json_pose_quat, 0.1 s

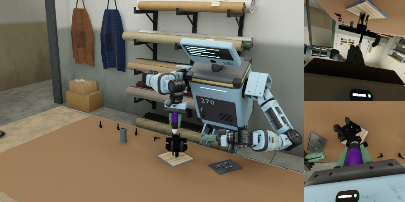R 554 -50 211, 2 1 -100, 26 -97 0, 35. L 484 97 141, 17 -97 -18, 98 18 0, 4. Base. Camera 1859 638 822, -80 -51 -31, -54 84 2
{"right": {"position": [0.554, -0.050, 0.211], "rotation": [0.003, -0.991, -0.131, -0.013], "gripper": 0.035}, "left": {"position": [0.484, 0.097, 0.141], "rotation": [0.490, 0.494, 0.590, -0.410], "gripper": 0.004}, "base": [0.000, 0.000, 0.000]}

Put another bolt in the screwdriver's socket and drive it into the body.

{"right": {"position": [0.554, -0.050, 0.205], "rotation": [0.004, -0.991, -0.131, -0.011], "gripper": 0.000}, "left": {"rotation": [0.489, 0.494, 0.590, -0.410], "gripper": 0.000}}
